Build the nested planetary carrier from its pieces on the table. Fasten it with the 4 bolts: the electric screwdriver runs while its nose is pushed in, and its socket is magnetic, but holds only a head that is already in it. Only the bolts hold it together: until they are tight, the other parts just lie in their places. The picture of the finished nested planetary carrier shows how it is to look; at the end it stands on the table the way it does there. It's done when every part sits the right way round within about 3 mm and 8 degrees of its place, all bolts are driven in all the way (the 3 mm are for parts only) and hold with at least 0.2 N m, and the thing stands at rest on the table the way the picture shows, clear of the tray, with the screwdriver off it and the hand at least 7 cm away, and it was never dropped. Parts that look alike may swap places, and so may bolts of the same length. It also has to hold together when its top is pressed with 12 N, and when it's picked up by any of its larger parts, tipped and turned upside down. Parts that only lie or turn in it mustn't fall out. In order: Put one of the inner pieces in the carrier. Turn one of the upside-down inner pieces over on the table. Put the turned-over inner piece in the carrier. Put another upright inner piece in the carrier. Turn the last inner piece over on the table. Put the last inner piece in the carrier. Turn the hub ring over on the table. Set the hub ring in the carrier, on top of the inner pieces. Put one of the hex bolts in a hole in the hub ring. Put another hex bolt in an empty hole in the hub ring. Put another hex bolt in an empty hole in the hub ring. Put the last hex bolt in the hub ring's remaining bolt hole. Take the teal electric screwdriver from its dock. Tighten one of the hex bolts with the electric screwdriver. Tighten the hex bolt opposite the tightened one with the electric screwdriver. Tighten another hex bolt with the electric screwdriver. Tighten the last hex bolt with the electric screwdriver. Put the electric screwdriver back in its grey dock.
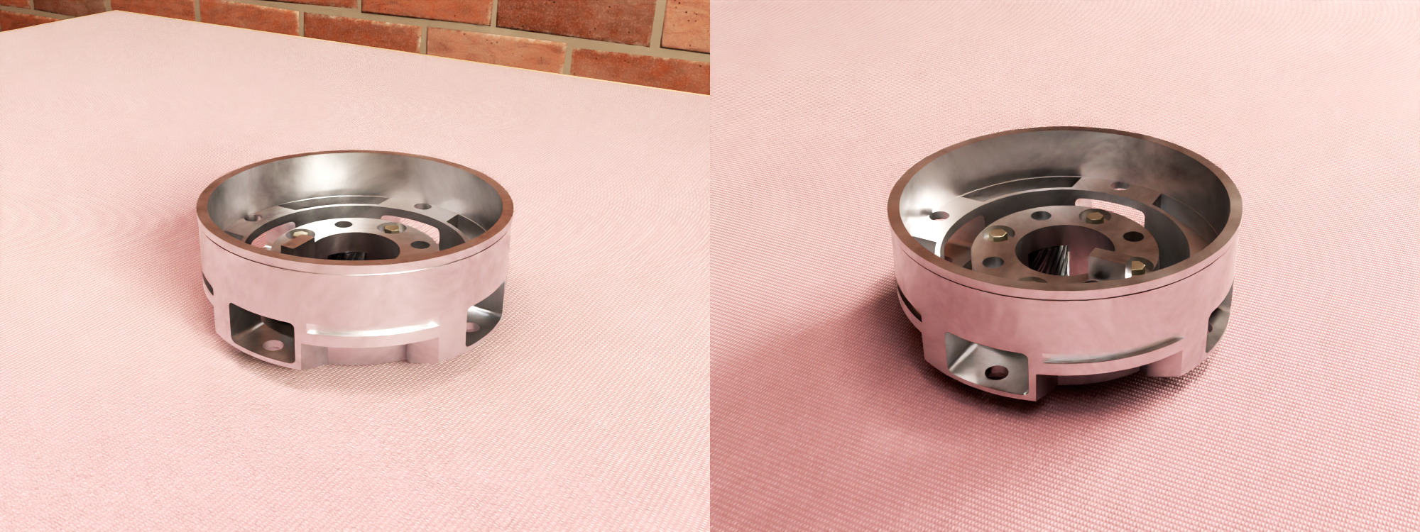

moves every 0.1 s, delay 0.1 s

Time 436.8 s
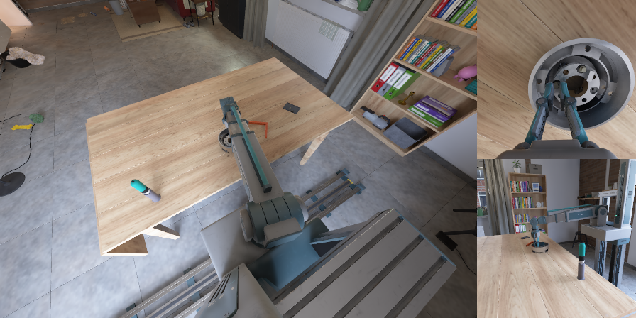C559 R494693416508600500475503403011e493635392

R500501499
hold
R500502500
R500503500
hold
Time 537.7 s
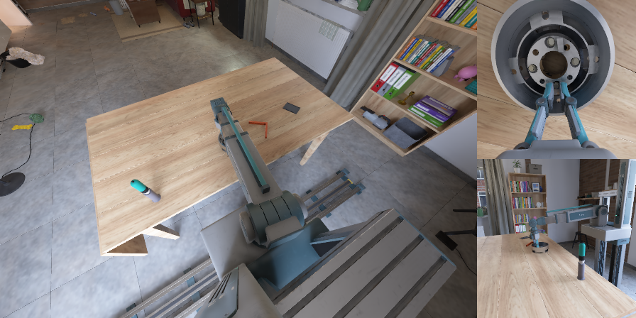C559 R482694412509600497445502417011e483636391

R500500500500500500505
hold
hold
R500500500
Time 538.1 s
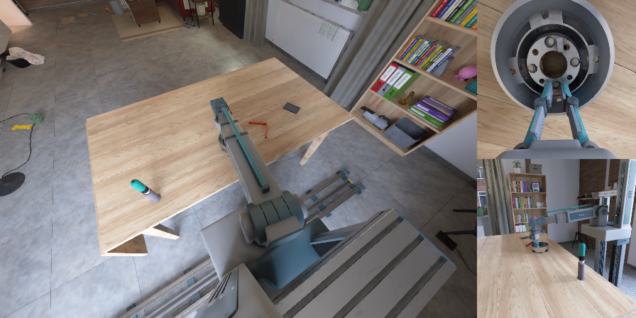C559 R482694412509600497445502417016e483636391

hold
hold
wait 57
R500498500
R500493499
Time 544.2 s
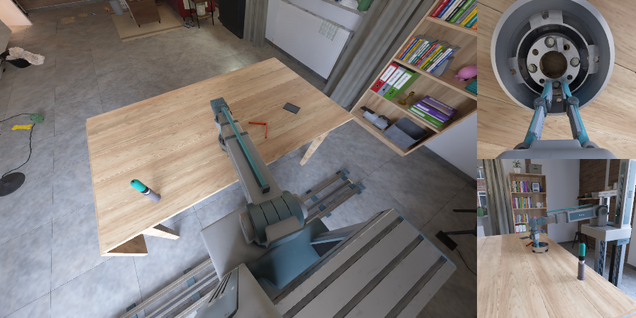C559 R482693412509600497445502417016e483635391

R500483499
R500471499
R497459496500499500505
R490452490500497501500
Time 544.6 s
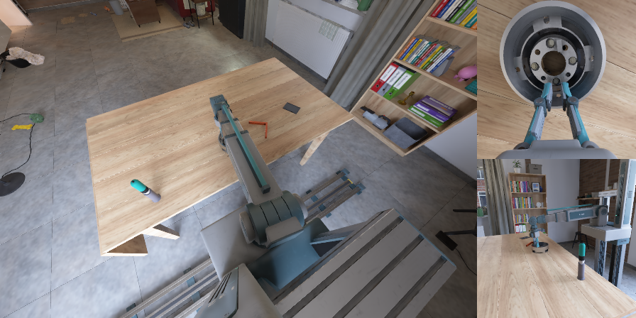C559 R482686412509600497445502417017e483629391

R481451481500494501500
R471455470500490502500
R464460462500488502504
R461464457499486502500
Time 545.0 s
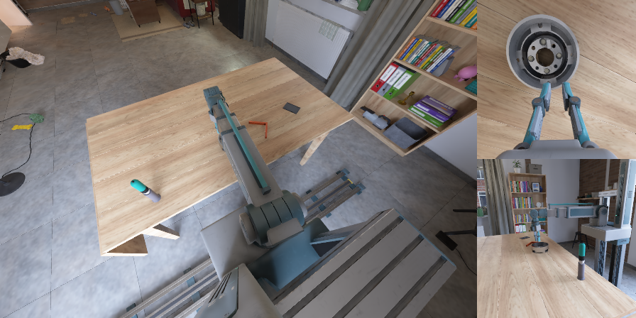C559 R474671404507600498452502412025e478617383

R460465455499485502503
R460465454499485502500
R459465453500485502503
R458464453500485502500
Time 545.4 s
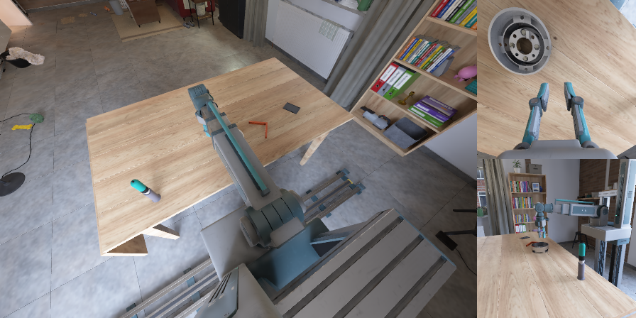C559 R461659390506600499468501405033e468607369

R458465454500485502503
R457467454499485502500
R456470454499485502503
R454473453499485502500
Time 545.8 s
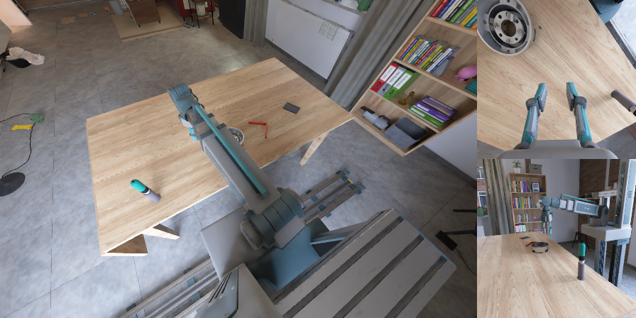C559 R448649376504600500484501401040e458598356

R454477452500485502503
R454480451500485502500
R455483450500485502503
R455486449500485502500
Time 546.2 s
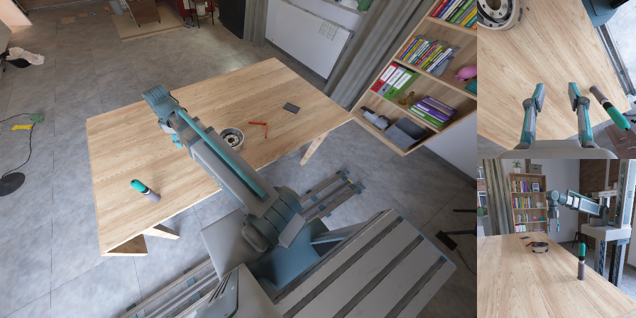C559 R433642360502600501500501400047e447592343

R455489449499485502503
R454492449499485502500
R453494448500485502500
R451496446500485502503
